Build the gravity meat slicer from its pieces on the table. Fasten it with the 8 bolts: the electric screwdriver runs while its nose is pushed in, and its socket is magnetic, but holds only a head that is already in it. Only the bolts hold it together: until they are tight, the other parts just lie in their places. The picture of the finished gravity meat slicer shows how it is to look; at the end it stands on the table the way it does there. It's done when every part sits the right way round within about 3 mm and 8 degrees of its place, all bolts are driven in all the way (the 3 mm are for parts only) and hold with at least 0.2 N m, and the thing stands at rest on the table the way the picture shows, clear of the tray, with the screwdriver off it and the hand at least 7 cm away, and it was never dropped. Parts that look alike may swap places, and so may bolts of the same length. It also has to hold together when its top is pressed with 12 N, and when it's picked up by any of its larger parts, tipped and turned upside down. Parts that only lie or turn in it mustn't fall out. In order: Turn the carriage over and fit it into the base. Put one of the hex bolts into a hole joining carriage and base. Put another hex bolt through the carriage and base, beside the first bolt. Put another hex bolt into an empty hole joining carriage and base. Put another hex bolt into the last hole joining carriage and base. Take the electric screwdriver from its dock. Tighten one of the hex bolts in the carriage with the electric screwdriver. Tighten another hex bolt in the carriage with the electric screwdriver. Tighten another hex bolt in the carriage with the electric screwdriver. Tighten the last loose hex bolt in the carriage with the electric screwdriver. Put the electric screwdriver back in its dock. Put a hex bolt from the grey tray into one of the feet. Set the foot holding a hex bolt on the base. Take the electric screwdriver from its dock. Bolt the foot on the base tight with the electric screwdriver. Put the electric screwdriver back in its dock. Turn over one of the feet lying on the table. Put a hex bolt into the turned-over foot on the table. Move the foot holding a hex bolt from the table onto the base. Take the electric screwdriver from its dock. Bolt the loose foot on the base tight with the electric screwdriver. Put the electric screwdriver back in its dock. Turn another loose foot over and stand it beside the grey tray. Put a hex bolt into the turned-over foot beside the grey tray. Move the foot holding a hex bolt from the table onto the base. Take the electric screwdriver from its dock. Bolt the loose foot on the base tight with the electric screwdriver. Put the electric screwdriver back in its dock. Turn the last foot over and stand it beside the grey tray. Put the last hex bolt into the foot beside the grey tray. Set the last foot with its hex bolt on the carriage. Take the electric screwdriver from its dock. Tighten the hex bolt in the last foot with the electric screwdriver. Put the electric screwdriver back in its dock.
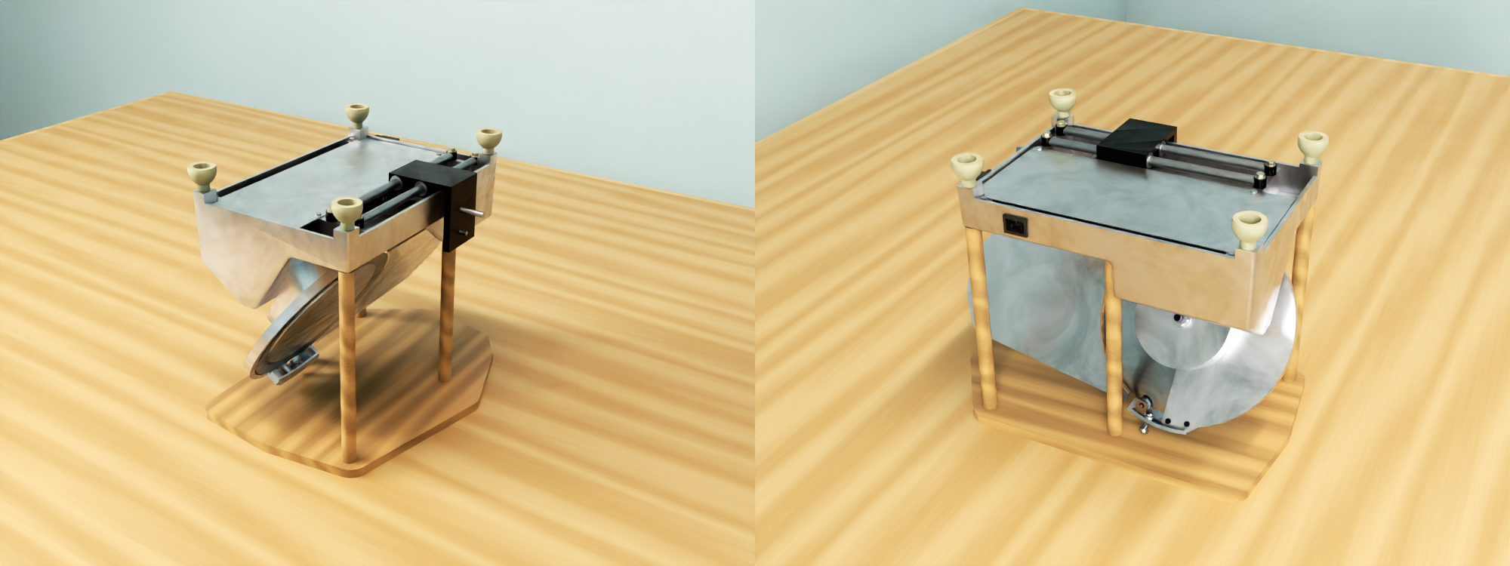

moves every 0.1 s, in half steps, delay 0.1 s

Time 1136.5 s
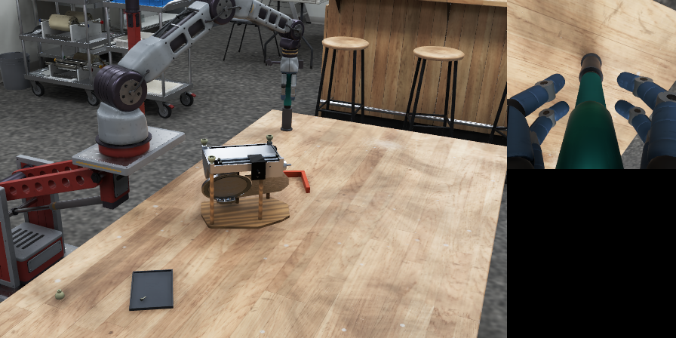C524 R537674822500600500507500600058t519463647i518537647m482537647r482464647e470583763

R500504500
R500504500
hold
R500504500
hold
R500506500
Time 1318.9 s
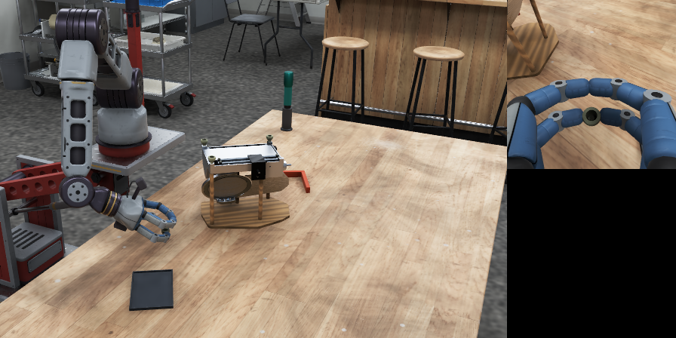C524 R455688583586547521524500403000t518492631i518504631m482516630r482484630e401575614

R530452520500480500500
R530454520500480500500
R528454522500482500500
R530452524500480498500
R530452524502480498500
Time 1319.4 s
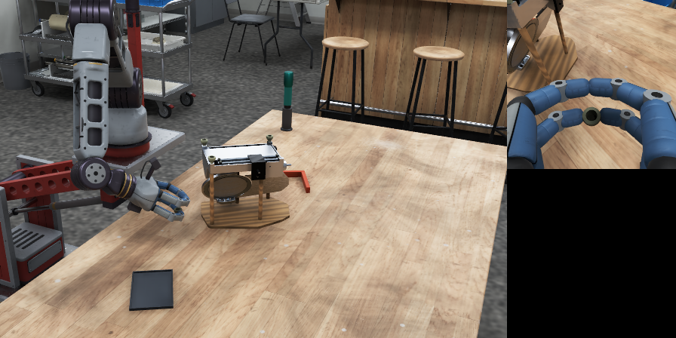C524 R461677589581547533538499408000t518492631i518504631m482516630r482484630e406569619

R532454523502480500500
R530454522500482500500
R532454523500480500500
R532450523500480500500
R534450523500480500500
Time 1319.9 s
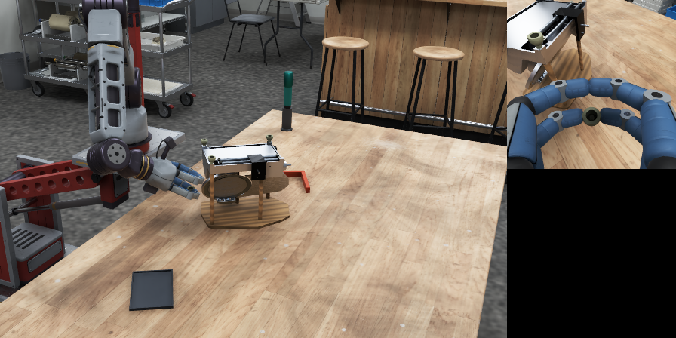C524 R470664596574547549555500417000t518492631i518504631m482516630r482484630e413563626

R534450523500482498500
R534454523500482498500
R532452523500480498500
R530454522502480500500
R532460523502480500500
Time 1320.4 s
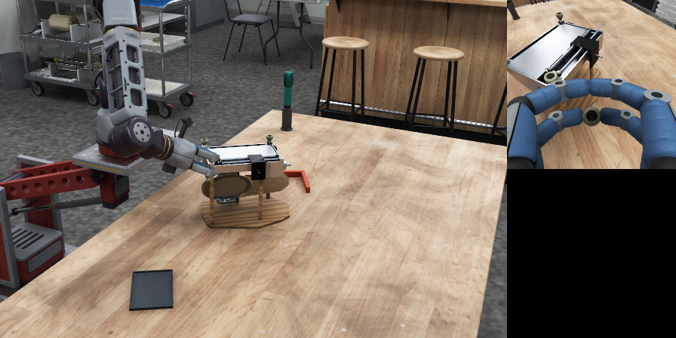C524 R478652602565547560568500427000t518492631i518504631m482516630r482484630e419559631

R534466527500482500500
R538476531500482500500
R541486533500482500500
R547496534502480500500
R549502536500480498500
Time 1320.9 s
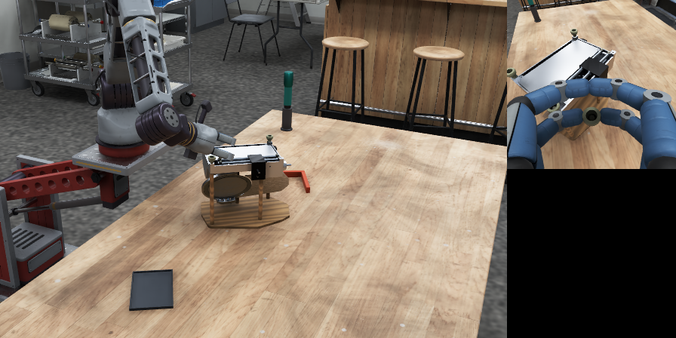C524 R486647609555547569578500438000t518492631i518504631m482516630r482484630e425557634

R551504538500480498500
R549504538500482500500
R549504536500482500500
R547502536500482500500
R549504536500482500500
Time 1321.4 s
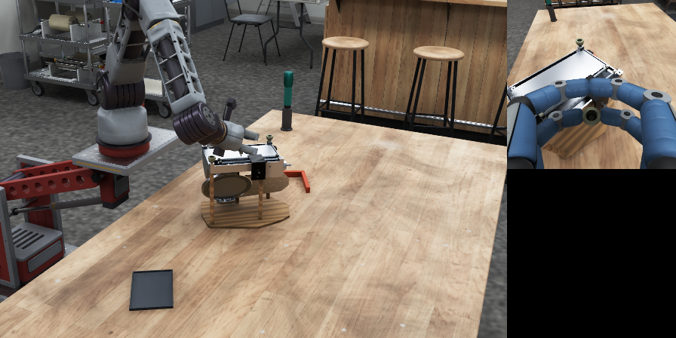C524 R498647619543547577588500452000t518492631i518504631m482516630r482484630e435560636

R549504536500480500500
R549506538502480500500
R551506538500482500500
R551506538500482500500
R551504538500482498500
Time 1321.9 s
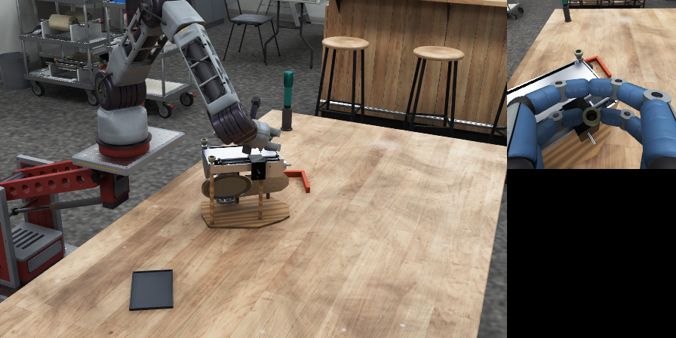C524 R512649630527547584595500469000t518492631i518504631m482516630r482484630e448565639

R549504536502482498500
R545502534500484500500
R538504527500486500500
R528502522500488500500
R517502513
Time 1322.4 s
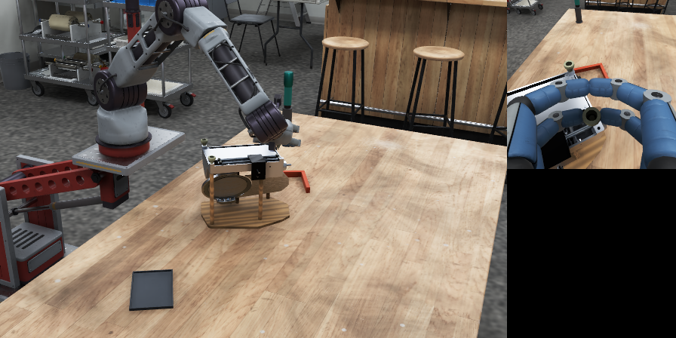C524 R521650637517547587598500481000t518492631i518504631m482516630r482484630e456569641

R509502509500496500500
hold
hold
hold
hold
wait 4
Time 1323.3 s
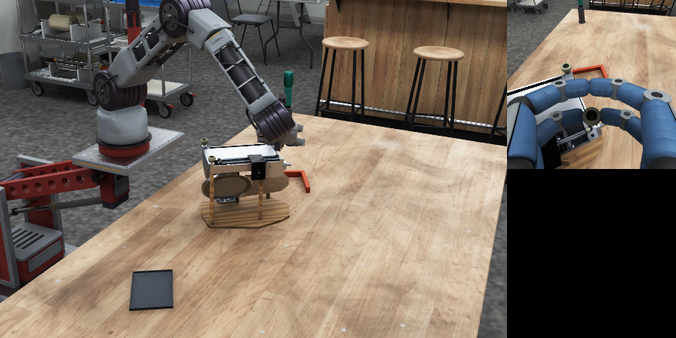C524 R523650639514547587599500484000t518492631i518504631m482516630r482484630e458570641

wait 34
R500502498
R498504496
R498508494
R499512492
R499514492
R498512494
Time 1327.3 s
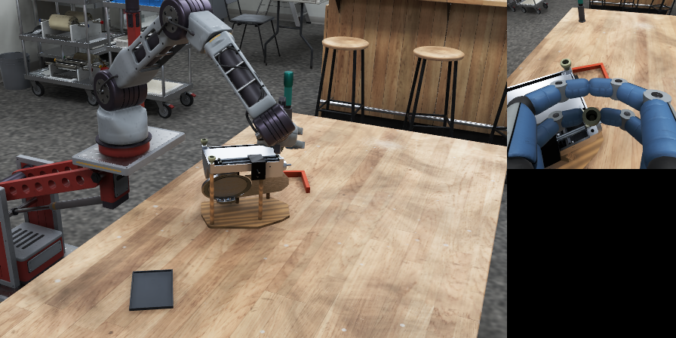C524 R523652637514547587599500484000t518492631i518504631m482516630r482484630e459572640

R498508496498500498500
R500506498
R500504498500500500500
hold
R500500500
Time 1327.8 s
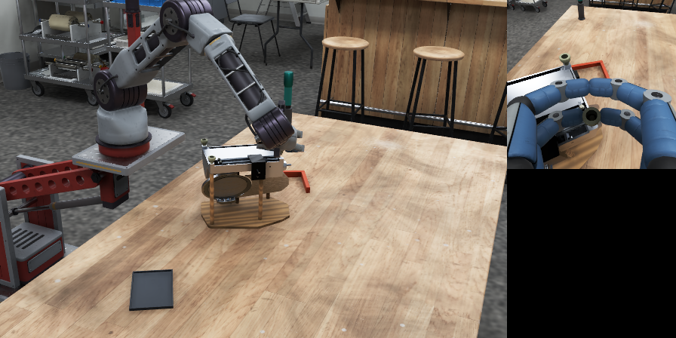C524 R523654636514547587599499484000t518492631i518504631m482516630r482484630e459573639

hold
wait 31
R500504500
R500506498498500500500
R500508498498500502500
R500506498
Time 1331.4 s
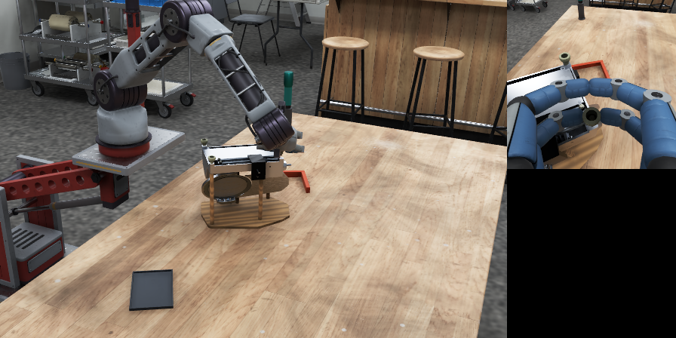C524 R523654636514547587599499484000t518492631i518504631m482516630r482484630e459573639

R500506500
hold
hold
hold
hold
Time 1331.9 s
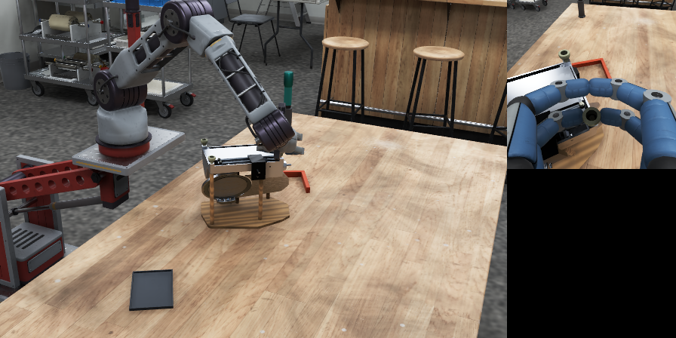C524 R523655636514548587599500484000t518492631i518504631m482516630r482484630e459573639

hold
hold
hold
hold
hold
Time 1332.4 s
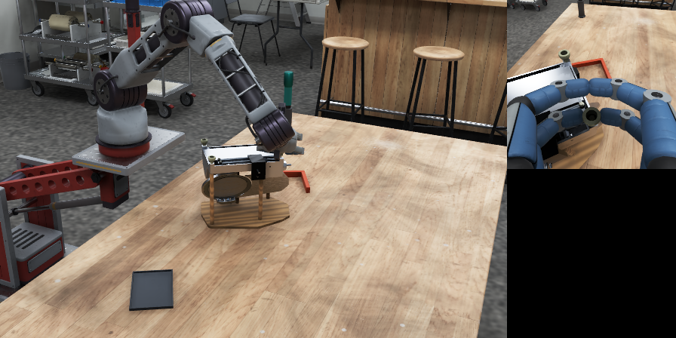C524 R523655636514548587599500484000t518492631i518504631m482516630r482484630e459573639

hold
hold
hold
hold
hold
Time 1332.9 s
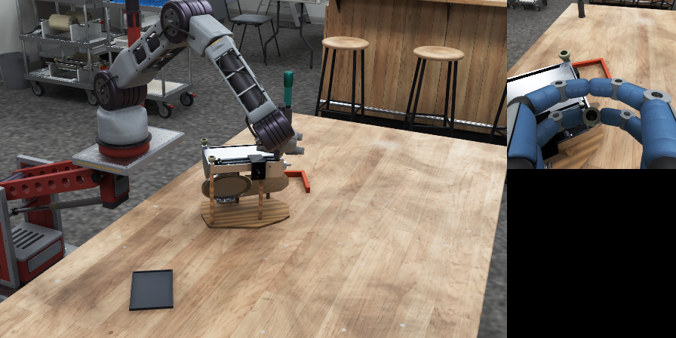C524 R523655636514548587599500484000t518492631i518504631m482516630r482484630e459573639

hold
hold
hold
hold
hold
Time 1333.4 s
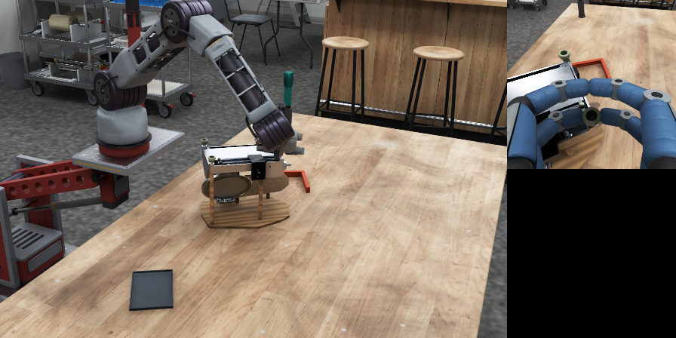C524 R523655636514548587599500484000t518492631i518504631m482516630r482484630e459573639

hold
hold
hold
hold
R500502500
